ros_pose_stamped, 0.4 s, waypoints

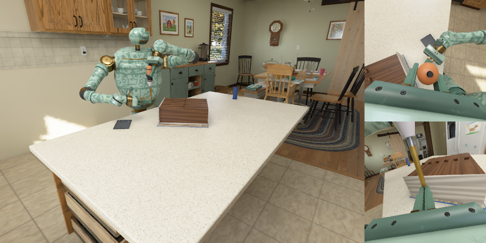R 507 -4 879, -1 99 -15, 100 1 0, 2. L 507 4 1059, 26 -45 -85, -88 -48 -1, 35. Base. Camera 1854 -268 1240, -88 33 -35, 35 94 0
right_pose: {position: {x: 0.5074, y: -0.0044, z: 0.8789}, orientation: {x: -0.533, y: -0.537, z: -0.460, w: 0.464}}
right_gripper: {position: 0.0017}
left_pose: {position: {x: 0.5071, y: 0.0037, z: 1.0592}, orientation: {x: 0.827, y: -0.492, z: 0.234, w: 0.135}}
left_gripper: {position: 0.0350}
base: {forward: 0.0000, left: 0.0000, turn_left: 0.000}

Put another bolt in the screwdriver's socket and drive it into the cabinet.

right_pose: {position: {x: 0.5062, y: -0.0056, z: 0.8751}, orientation: {x: -0.532, y: -0.535, z: -0.461, w: 0.467}}
right_gripper: {position: 0.0030}
left_pose: {position: {x: 0.5066, y: 0.0031, z: 1.0572}, orientation: {x: 0.827, y: -0.492, z: 0.233, w: 0.138}}
left_gripper: {position: 0.0000}
base: {forward: 0.0000, left: -0.0001, turn_left: 0.000}
